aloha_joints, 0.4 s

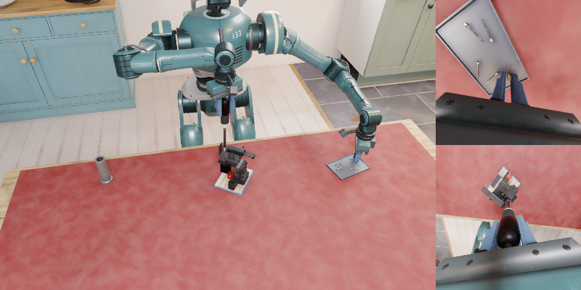R joints 107 22 -88 102 -73 95 -119, 401 -37 309, 0 0 -100, 34 -94 0, 34. L joints 24 59 -25 77 62 -87 -115, 435 504 17, 0 0 -100, -90 44 0, 11. Torso joints 382. Base. Camera 1342 -214 1029, -73 12 -68, 17 99 -1
[0.427, 1.026, -0.430, 1.339, 1.076, -1.515, -2.014, 0.10, 1.866, 0.385, -1.529, 1.773, -1.276, 1.663, -2.083, 0.31, 0.382, 0.000, 0.000, 0.000]

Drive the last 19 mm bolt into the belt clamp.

[0.424, 1.039, -0.420, 1.365, 1.085, -1.533, -1.975, 0.10, 1.867, 0.385, -1.528, 1.772, -1.274, 1.665, -2.084, 0.00, 0.382, 0.000, 0.000, 0.000]
